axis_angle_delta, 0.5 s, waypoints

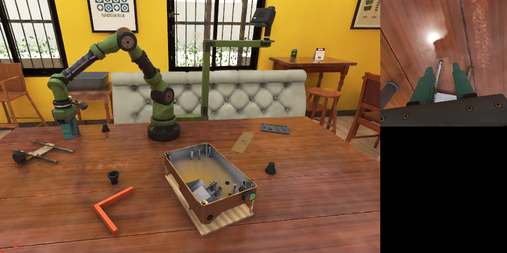R 155 -394 100, 0 2 -100, 100 -9 0, 34. Camera 1075 -6 535, -90 12 -42, 13 99 1

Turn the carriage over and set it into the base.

position: -5.0 -8.3 -5.5; rotation: -0.03 0.01 -1.00 22.9
